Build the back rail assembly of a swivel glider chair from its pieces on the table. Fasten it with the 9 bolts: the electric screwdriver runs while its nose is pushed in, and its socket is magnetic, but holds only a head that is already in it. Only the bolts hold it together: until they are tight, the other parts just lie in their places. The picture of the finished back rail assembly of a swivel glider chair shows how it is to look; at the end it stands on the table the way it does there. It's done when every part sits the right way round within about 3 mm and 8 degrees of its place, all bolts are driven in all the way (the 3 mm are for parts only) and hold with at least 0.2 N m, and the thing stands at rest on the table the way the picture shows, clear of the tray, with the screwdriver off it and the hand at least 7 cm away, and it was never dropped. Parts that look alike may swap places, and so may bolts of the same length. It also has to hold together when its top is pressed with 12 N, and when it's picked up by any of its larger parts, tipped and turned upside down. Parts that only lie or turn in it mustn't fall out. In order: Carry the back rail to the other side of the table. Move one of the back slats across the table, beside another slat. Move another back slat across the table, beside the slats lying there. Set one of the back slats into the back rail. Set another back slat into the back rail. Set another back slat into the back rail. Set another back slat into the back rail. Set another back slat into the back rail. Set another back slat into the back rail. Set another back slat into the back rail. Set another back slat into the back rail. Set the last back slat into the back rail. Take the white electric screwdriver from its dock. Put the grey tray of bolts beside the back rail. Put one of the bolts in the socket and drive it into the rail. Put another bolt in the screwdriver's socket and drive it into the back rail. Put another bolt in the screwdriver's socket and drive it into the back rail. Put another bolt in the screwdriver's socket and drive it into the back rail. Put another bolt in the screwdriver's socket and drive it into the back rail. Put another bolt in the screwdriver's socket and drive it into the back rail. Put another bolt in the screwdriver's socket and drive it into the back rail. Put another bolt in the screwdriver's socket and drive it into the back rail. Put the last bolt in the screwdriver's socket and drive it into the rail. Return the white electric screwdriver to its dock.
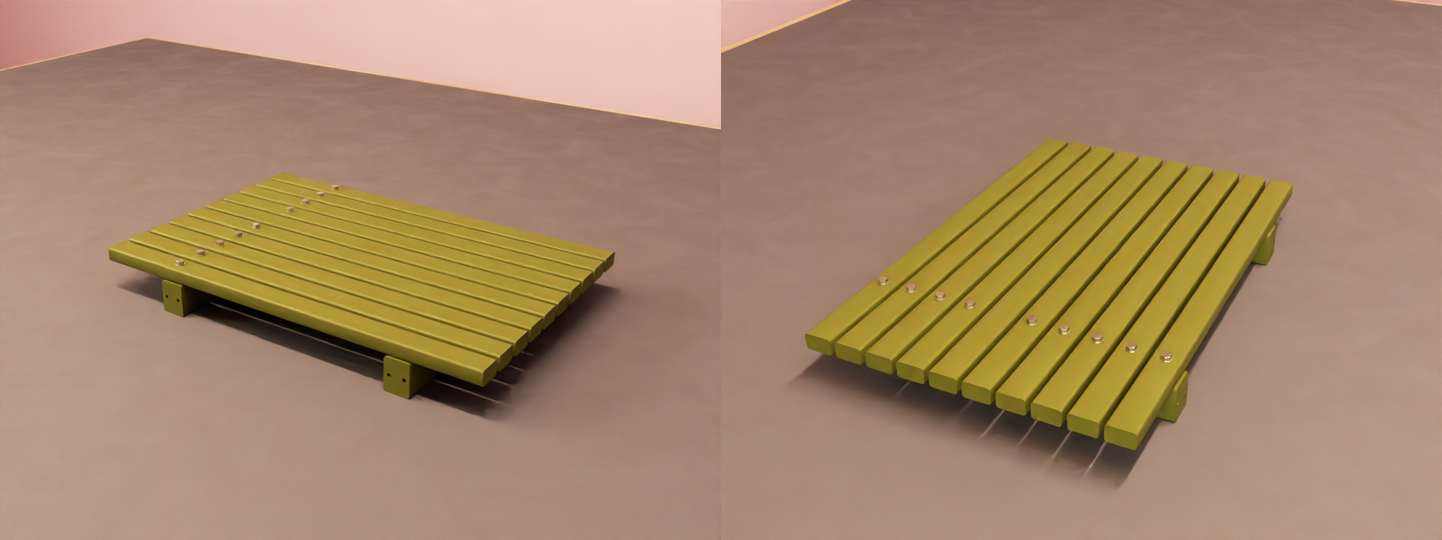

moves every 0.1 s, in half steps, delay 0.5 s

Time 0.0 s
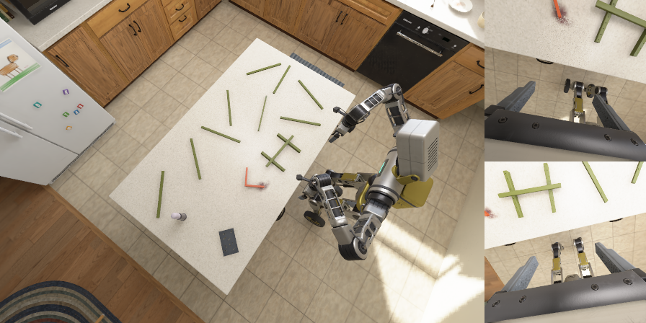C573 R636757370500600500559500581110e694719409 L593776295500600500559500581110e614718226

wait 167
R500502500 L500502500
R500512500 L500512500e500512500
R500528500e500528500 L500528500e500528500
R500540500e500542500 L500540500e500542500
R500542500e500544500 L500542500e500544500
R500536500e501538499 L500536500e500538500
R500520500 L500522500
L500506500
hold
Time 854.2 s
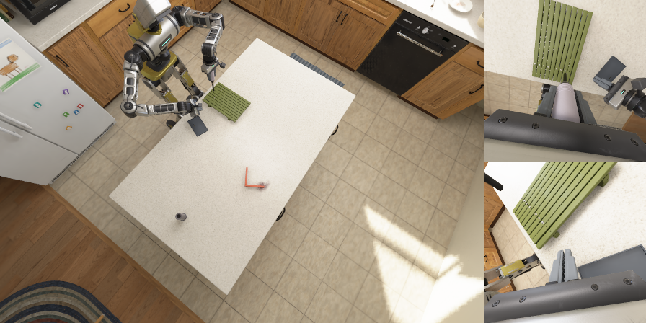C573 R435825448542579546531535412002e344766410 L458774473499600500441500419034e467736543

R517492526565550529500
R518492524565550529500
R517494523566548531500e499514504
R515496524567538535500
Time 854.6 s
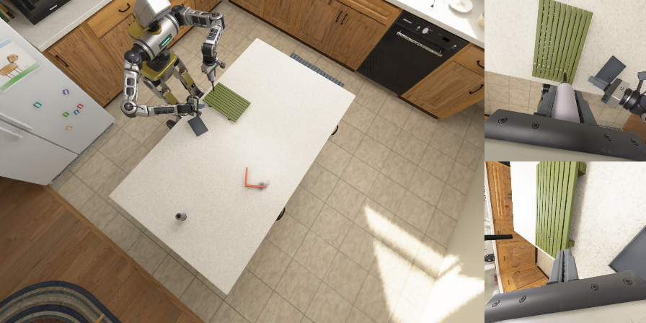C573 R439822454551565556483572432002e343767410 L458774473499600500441500419034e467736543

R514496526570528538500e508540511
R517496526573524538500e504560521
R518498524574524539500e500570528
R517498523574524539500e497570534
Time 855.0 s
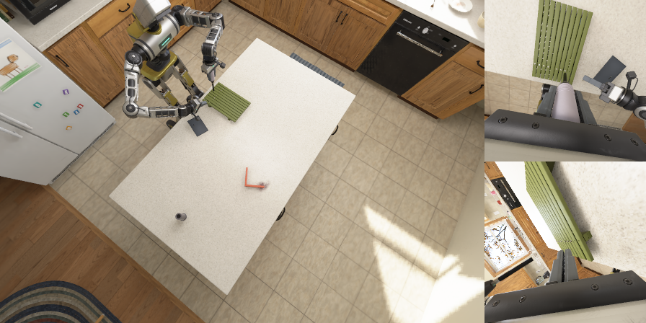C573 R443821459561548563448584486002e342772411 L458774473499600500441500419034e467736543

R517498523572524536500e494568537 L500502500
R522500523566522533500e497564540 L501512501500502500500
R527502524552516528500e505556540 L501522501
R529504524527508513500 L501522501
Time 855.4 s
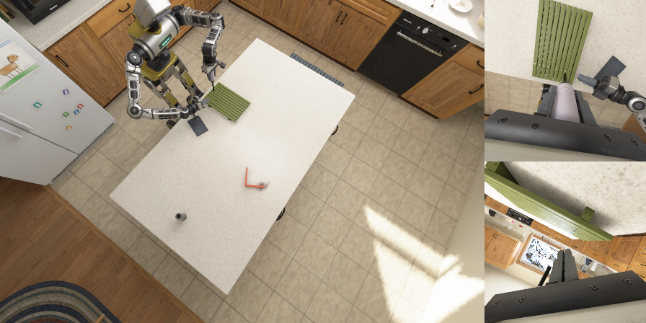C573 R447820465564530571429557540002e344780414 L458774473499600500441500419034e467736543

R528506523e521528522 L500516500
R525506520 L500508500
R518504516
R508502509e507508507
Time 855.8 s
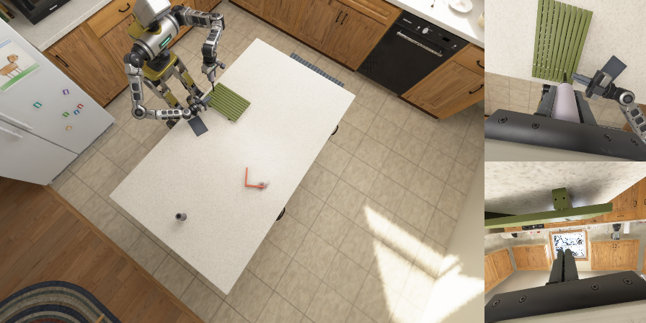C573 R451820470570512570429507570002e343795422 L458776474499600500440500420034e467736543

hold
hold
hold
hold
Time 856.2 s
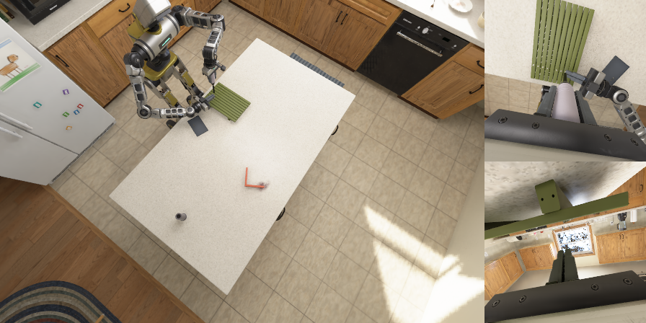C573 R457821475571509570430500572002e347802427 L459780474499600500441500420034e468738544

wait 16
L499506501
L497514506
L497516506
L497514503
R500498500 L499510501
